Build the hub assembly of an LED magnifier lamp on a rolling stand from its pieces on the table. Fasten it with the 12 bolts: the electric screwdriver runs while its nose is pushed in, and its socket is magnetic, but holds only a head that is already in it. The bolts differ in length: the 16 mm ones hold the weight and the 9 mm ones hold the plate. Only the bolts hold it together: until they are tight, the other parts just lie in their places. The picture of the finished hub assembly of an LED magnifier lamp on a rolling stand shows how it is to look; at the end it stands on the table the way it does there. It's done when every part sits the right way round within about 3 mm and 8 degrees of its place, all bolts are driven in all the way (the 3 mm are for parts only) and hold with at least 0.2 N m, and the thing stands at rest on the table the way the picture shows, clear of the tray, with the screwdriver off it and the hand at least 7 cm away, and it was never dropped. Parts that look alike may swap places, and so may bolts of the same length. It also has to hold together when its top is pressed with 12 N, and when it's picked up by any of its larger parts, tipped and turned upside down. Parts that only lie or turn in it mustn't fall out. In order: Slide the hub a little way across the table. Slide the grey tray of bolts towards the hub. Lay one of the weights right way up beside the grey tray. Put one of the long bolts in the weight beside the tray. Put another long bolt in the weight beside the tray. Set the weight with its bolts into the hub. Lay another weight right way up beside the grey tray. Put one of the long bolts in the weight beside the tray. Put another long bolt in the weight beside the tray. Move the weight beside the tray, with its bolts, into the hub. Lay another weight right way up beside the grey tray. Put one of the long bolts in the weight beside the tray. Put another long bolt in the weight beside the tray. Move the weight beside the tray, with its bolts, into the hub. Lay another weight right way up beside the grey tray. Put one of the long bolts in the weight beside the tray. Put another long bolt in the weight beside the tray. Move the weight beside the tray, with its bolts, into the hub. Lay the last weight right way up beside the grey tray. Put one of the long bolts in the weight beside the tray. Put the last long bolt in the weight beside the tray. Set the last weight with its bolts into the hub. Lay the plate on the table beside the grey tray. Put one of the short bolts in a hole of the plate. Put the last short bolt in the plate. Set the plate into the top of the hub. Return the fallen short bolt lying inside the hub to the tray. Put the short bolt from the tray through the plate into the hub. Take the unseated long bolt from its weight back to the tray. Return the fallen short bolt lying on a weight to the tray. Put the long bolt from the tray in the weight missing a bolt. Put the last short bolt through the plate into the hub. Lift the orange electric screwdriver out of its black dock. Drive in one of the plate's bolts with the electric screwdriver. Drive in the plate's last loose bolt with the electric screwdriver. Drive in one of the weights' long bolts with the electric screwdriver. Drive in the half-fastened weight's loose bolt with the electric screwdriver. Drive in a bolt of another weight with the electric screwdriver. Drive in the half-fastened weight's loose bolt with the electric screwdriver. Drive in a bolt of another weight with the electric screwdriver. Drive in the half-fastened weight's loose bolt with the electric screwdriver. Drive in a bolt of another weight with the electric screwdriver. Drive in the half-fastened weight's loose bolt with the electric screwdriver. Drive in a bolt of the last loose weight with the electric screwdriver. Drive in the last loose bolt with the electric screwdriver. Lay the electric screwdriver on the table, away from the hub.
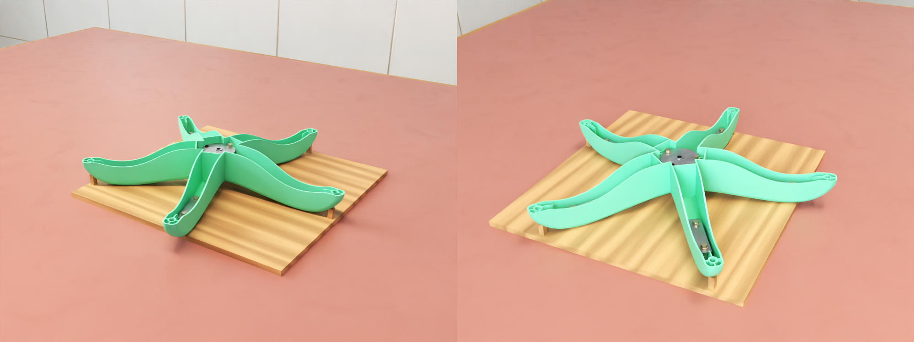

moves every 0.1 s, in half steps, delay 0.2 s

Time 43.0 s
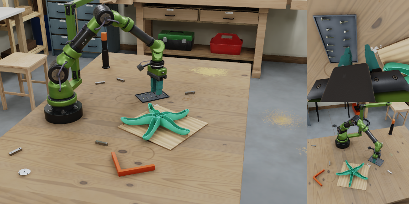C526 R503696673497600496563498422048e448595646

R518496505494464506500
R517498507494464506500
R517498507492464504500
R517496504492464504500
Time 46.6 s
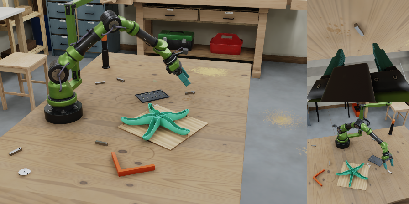C526 R543688689561579502498499600070e454601649

R515496510500472493500
R510498507501480496500
R505498503499490497500
hold
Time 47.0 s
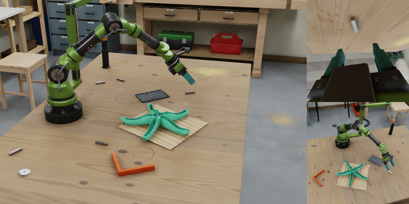C526 R547687692564575518473500596070e456603642

hold
hold
Re491492521
hold
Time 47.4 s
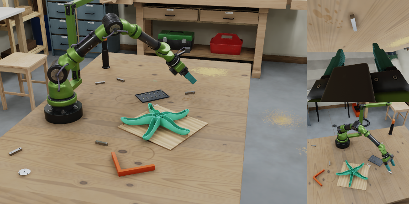C526 R547686692564575519470501595070e456603642

hold
hold
hold
hold
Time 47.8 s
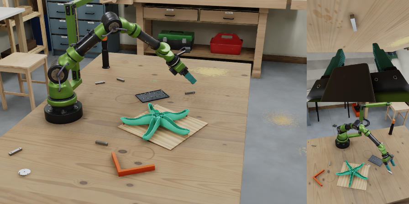C526 R547686692564575519470501595070e455602645

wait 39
R500504500500500500460
R502522501500502500460
R504542501500504500460
R507552500500504500460
R506552502501504498472
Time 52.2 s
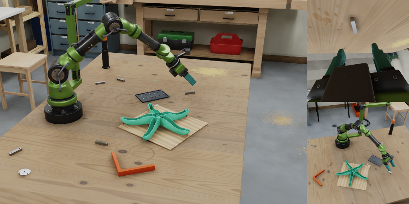C526 R547690692564575519471501596058e455603646

R502544501
R500534500
R501526498
R500520500
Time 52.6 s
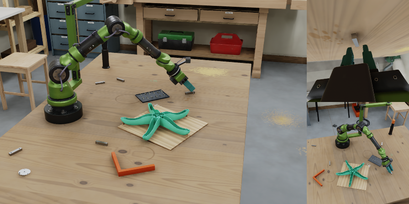C526 R548700692565574518473501596022e457607654

hold
R500502500500500500478
hold
R500500500
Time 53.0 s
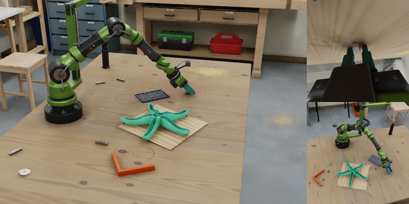C526 R548704692565574518473500596009e458609657

hold
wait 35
R500494500
R500474500
R492458502
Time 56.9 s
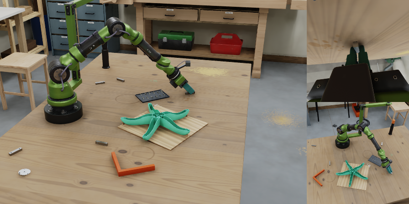C526 R548704692565574518473500596009e458609657

R464462510
R440472518
R424486524
R412498523499502502500
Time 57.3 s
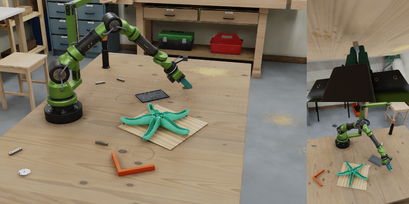C526 R543696694565574518473500596009e454604655

R407502524
R408502525
R411502525
R410502527
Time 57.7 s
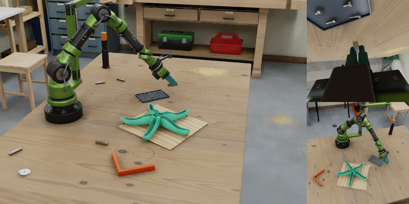C526 R521695700565574517474501597009e440594662

R410502527
R411502525
R414504524
R425512522
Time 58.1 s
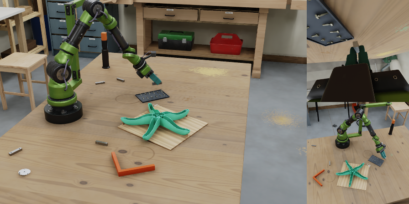C526 R504695705564575517474501597009e435590662

R451528515
R476540508
R492534502
R497522501
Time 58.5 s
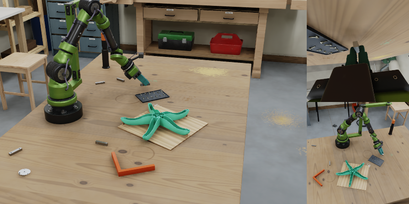C526 R490699708564575517474501597009e430589665

R500510500
R501504498500500500515
R501500498500500500512
R500500500
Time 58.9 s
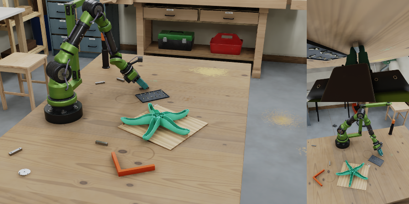C526 R489703709564575517474501597009e433591667

hold
hold
hold
hold
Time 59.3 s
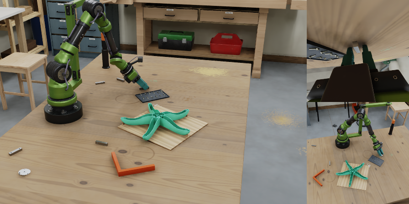C526 R490704708564575517474501597021e434592667

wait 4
Re512502489
hold
hold
hold
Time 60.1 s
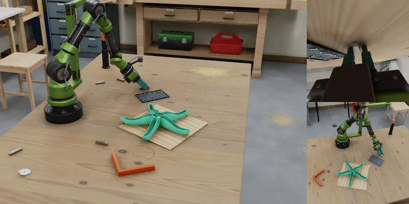C526 R490704708564575517474501597021e435592666

R500492500
R500470500500502500500
R501454498501506503540
R501460496500516507540
R501474496499528512540
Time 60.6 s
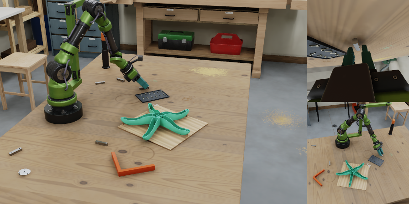C526 R490701708564575516474501597021e433590665

R499488494499534516540
R500496493499534516540
R498500492501534517531
R497500493502534516500
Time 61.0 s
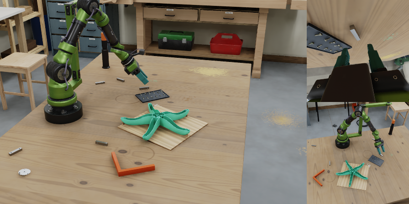C526 R490694708560580505492499600053e429587664

R497500493502534516500
R498498496503534517500
R498498496504534515500
R498498496504534515500
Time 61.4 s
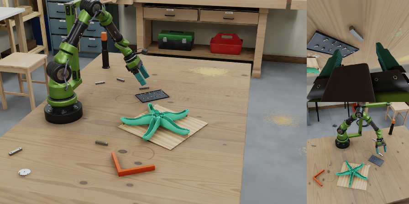C526 R489694706549586491518499598084e432589664

R498496496507534514500
R498498496507534514500
R497498498507534514500
R497496498508534513500
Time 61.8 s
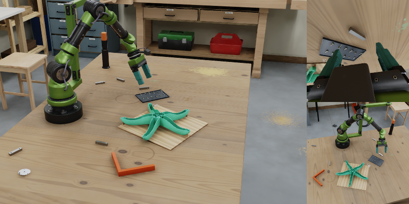C526 R489693705534593484546499589084e437592663

R498496499509532511500
R498498499511532512500
R497498501511534512500
R500496500512534511500
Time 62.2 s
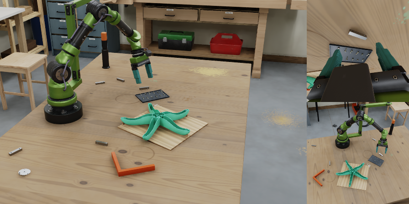C526 R488693705522596483565499576084e439593662

R500496500513534509500
R499498502513534509500
R498498503514534507500
R499500502514534507500
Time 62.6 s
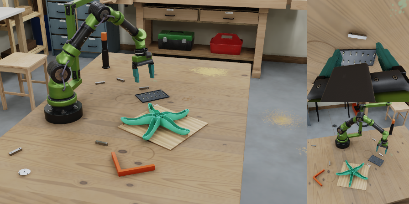C526 R488692705510599488582499557084e441593660

R499508502513532506500
R502522501511528505500
R502538501507516504500
R500544500503506502500
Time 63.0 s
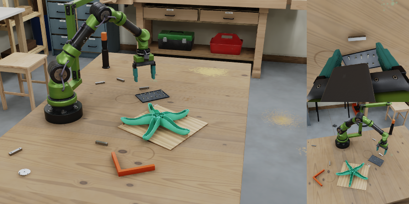C526 R488692705502600497594499533084e443594657

R498526499
hold
R500500500
hold
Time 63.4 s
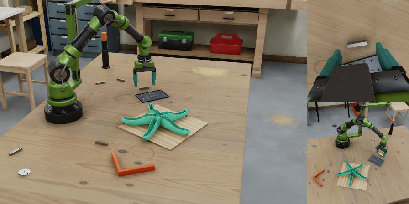C526 R488700705500600500597500526084e446597658

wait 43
R499500509498500499479
R493504524494500498500
R491512528
R494524516
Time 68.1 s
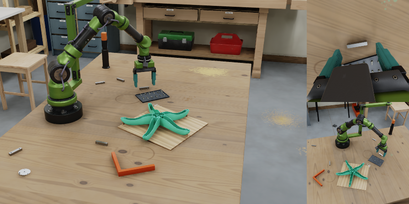C526 R488700707500600499597500526084e446597660

R498526506498500499500
R499522502
R500514500
hold
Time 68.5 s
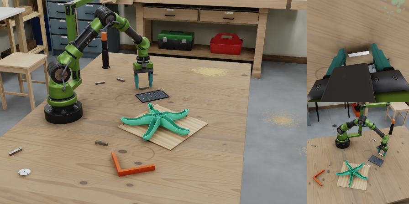C526 R486705710501600496597500526063e447600663

R500502500500500500481
hold
hold
hold
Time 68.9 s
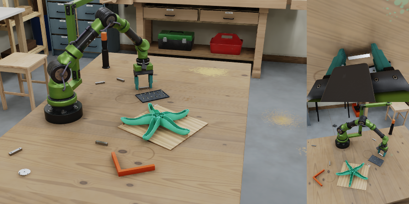C526 R486706710501600496597500526063e448601664

hold
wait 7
R500498500504500501500
R500494500512500503500
R499490502518500505500
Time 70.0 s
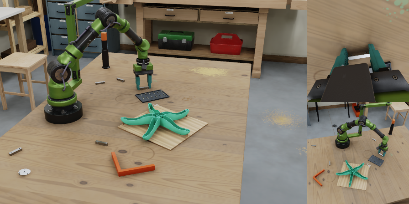C526 R486706710501600497597500526051e448601664

R500490500526500508500
R500492500530500508500
R502494501533500508500
R499496502535500509500
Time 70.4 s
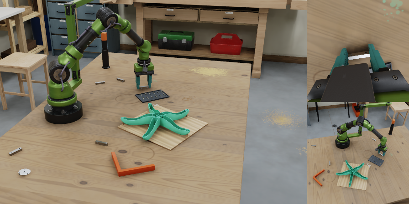C526 R486704710496599513597500526051e449599656

R499496502534500511500
R500494500533500508500
R500496500533500508500
R500498500532500509500
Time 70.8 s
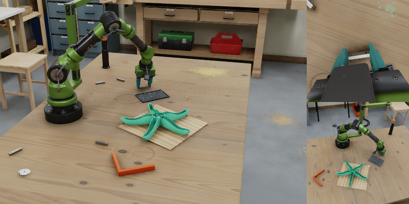C526 R486703711490591540597499526051e456602638

R500498500534500511500
R500498500533500508500
R501498498532500507500
R501500498526500508500
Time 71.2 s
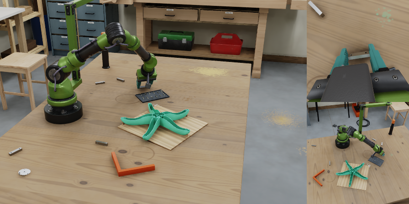C526 R486702710484579559597500526051e460609626

R500502500518500505500
R500504500512500503500
hold
R500502500502500501514
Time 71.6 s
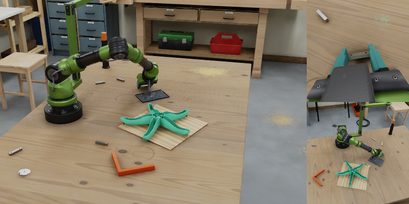C526 R486702710481567572597499526051e464620614

R500500500500500500511
hold
hold
hold
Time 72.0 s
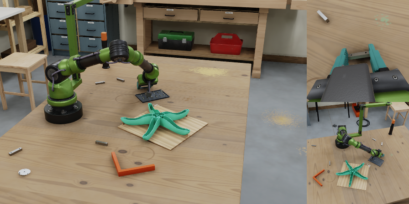C526 R486703710481565573597500526052e464622612

hold
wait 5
Re502522482
R500496500498500499508
R500484500494500498500
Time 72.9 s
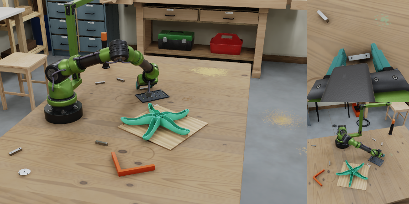C526 R486703710481566573597500526062e464622612

R499476502488500497500
R499484502477500494500
R500494500470500492500
R500496500467500492500
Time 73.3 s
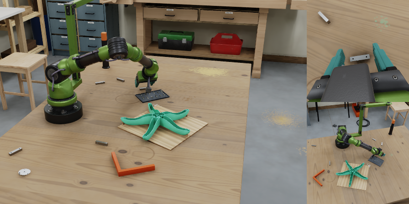C526 R486699710483573566597500526070e462616616

R500496500467500492500
R500496500467500492500
R500496500465500491500
R502496501466500489500
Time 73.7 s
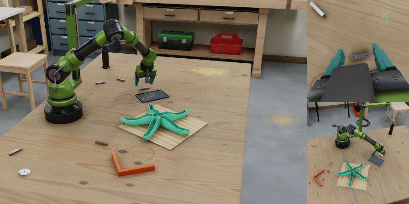C526 R486699710487588546597500526070e457603631

R500494500468500491500
R501494498468500491500
R501494498470500492500
R500494500476500493500
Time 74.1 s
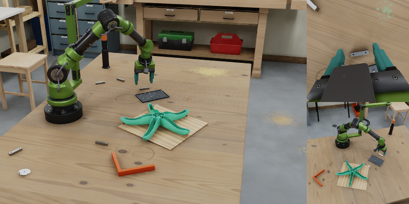C526 R486697710494597522597500526070e451597646

R500496500482500495500
hold
hold
hold
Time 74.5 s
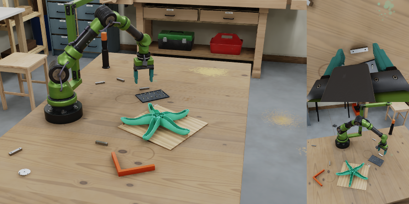C526 R486696710498600509597500526070e448597652

R500500500
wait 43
R500500500500500500524
R503494492494498498500
R505484482483496496500
R509474472476494493500
R509468465471492493500
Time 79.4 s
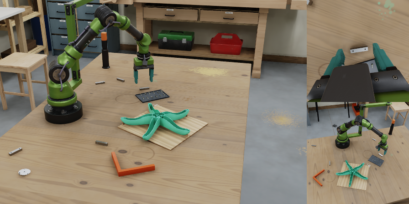C526 R487696709499600505596500527083e447596654

R511466462468492491500
R511466462469492489500
R513462463469492489500
R512462460466492489500
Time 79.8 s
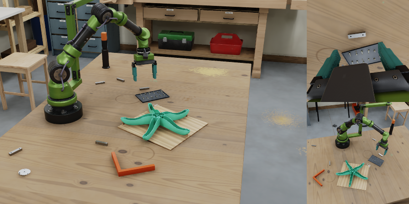C526 R489690702504599486595500532094e444594657

R511462462467492488500
R513462463468492486500
R513462463467492488500
R512464465469492489500
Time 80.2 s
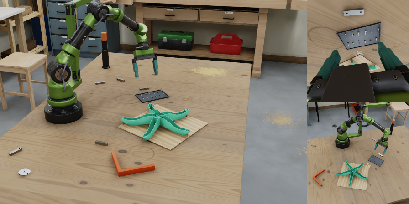C526 R492680693516591461592500538094e438592662

R510468471474494488500
R507476476479496491500
R504486486489498495500
hold
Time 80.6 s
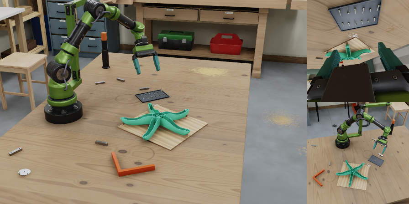C526 R494673686526579444590500543094e435591665

hold
hold
hold
hold
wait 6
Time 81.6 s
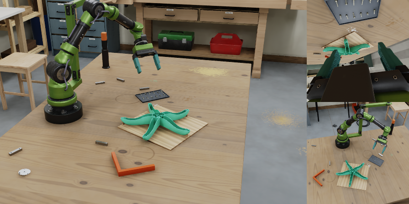C526 R495672684528577442590500543094e435591665

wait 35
R500502500500500500460
R499520504497504501460
R501544510494508498460
R499566516492514497500
R499580519492516497500
R501574517493516496500
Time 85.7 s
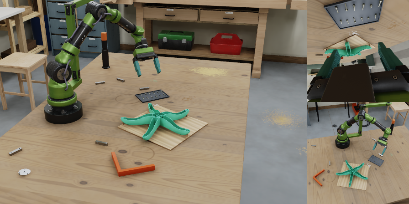C526 R494680686524574438593501538094e439597670

R500558514495512497460
R499534509497506498460
R499512504498502499472
hold
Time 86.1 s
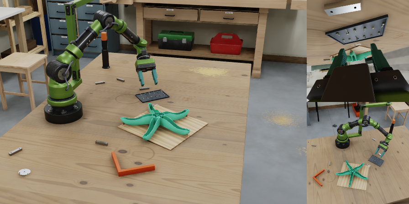C526 R494693689520571432596501529054e444607678

hold
hold
hold
hold
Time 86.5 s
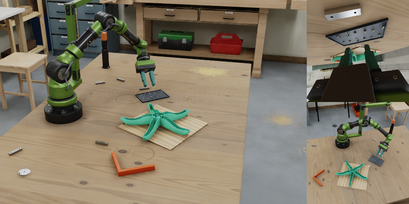C526 R494693690520571432596500529032e444608678

hold
hold
Re493498507
hold
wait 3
